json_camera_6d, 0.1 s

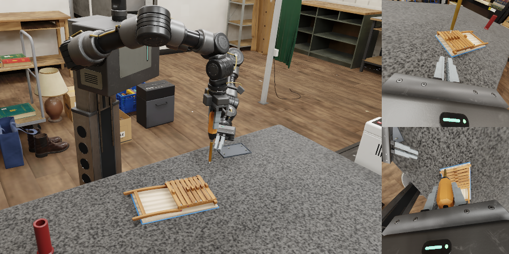R 82 -13 1291, -8 90 43, 36 43 -83, 31. L 114 90 1487, -25 70 -66, -97 -16 20, 7. Base. Camera 829, 5 -90 -44
{"right": {"position": [0.082, -0.013, 1.291], "rotation": [0.929, -0.091, 0.359, 0.362, 0.427, -0.828], "gripper": 0.031}, "left": {"position": [0.114, 0.090, 1.487], "rotation": [-0.035, -0.691, -0.722, -0.966, -0.160, 0.201], "gripper": 0.007}, "base": [0.000, 0.000, 0.000]}

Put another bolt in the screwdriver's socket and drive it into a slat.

{"right": {"position": [0.071, 0.020, 1.256], "rotation": [0.929, -0.090, 0.360, 0.363, 0.427, -0.828], "gripper": 0.000}, "left": {"position": [0.126, 0.077, 1.515], "rotation": [-0.062, -0.442, -0.895, -0.984, -0.125, 0.130], "gripper": 0.008}, "base": [0.000, 0.000, 0.000]}
